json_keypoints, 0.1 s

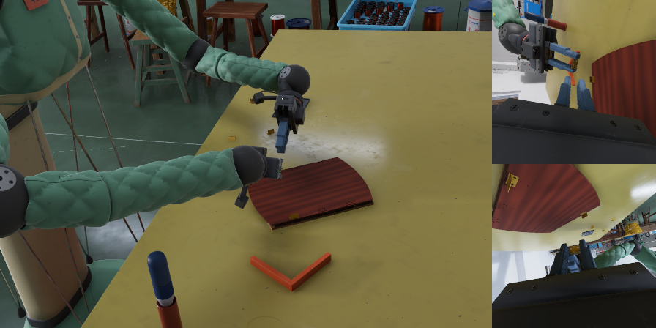R 701 -56 900, 0 84 -55, -100 1 2, 22. L 722 8 923, 0 -89 -46, -1 46 -89, 13. Camera 1039 -1172 1655, -28 80 -54, 96 28 -9
{"right": {"points": [701.3, -156.6, 966.0, 721.8, -56.4, 899.8, 680.1, -56.1, 900.6]}, "left": {"points": [721.6, 114.9, 977.5, 721.6, 15.6, 908.2, 721.8, 0.5, 937.6]}}

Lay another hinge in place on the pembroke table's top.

{"right": {"points": [719.5, -151.0, 954.2, 729.2, -44.7, 898.4, 709.2, -44.7, 898.5]}, "left": {"points": [721.0, 111.9, 975.8, 720.9, 12.6, 906.5, 721.2, -2.4, 935.9]}}
